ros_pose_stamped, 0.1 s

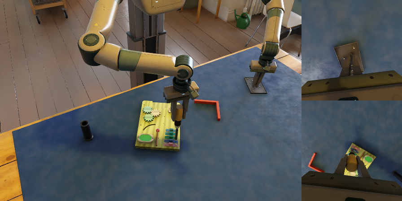R 634 -236 954, 0 0 -100, -20 -98 0, 34. L 509 402 782, -7 5 -100, -57 -82 0, 8. Base. Camera 1206 -673 1736, -64 34 -69, 47 88 0
right_pose: {position: {x: 0.6335, y: -0.2358, z: 0.9545}, orientation: {x: -0.995, y: 0.101, z: 0.000, w: 0.002}}
right_gripper: {position: 0.0344}
left_pose: {position: {x: 0.5092, y: 0.4017, z: 0.7819}, orientation: {x: -0.954, y: 0.297, z: 0.039, w: 0.014}}
left_gripper: {position: 0.0080}
base: {forward: 0.0000, left: 0.0000, turn_left: 0.000}

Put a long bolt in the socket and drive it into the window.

right_pose: {position: {x: 0.6342, y: -0.2363, z: 0.9535}, orientation: {x: -0.995, y: 0.101, z: -0.001, w: 0.002}}
right_gripper: {position: 0.0003}
left_pose: {position: {x: 0.5088, y: 0.4017, z: 0.7778}, orientation: {x: -0.954, y: 0.296, z: 0.038, w: 0.014}}
left_gripper: {position: 0.0090}
